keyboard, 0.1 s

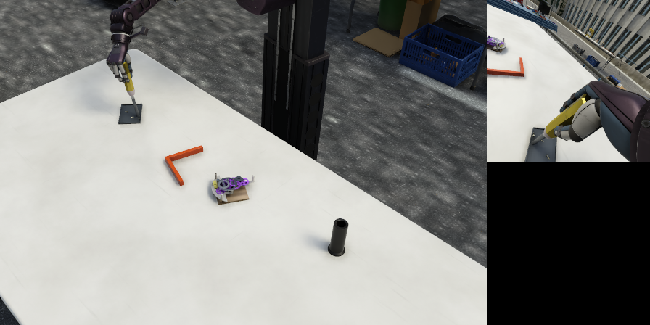R -394 996 1549, 18 97 -16, -32 -10 -94, 21, tips 12 12 104, 20 45 106, 5 47 105, -8 36 47, -18 35 42. Base. Camera 1164, 0 66 75, 100 -1 0

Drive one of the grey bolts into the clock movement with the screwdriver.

> a6 f1 w3 e3 l2 x15
